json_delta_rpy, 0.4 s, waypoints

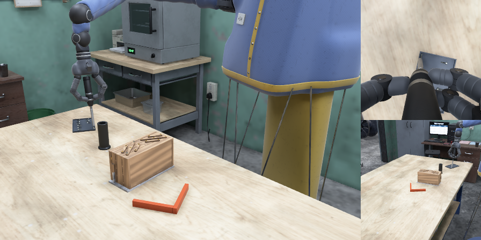R 704 -356 124, -1 20 -98, 100 1 -1, 16, tips 0 -24 158, 15 18 159, -15 12 159. Base. Camera 940 1099 593, -39 -85 -37, -91 41 0

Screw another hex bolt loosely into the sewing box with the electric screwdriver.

{"arm": {"position": {"x": 0.4, "y": -37.7, "z": -14.1}, "rotation": {"roll": 19.1, "pitch": 8.9, "yaw": -11.3}, "grip": 0.01, "thumb": {"thumb_x": 0.0, "thumb_y": 12.6, "thumb_z": -6.4}, "index": {"index_x": 0.0, "index_y": -13.2, "index_z": -6.7}, "middle": {"middle_x": 0.0, "middle_y": -7.0, "middle_z": -3.7}}}
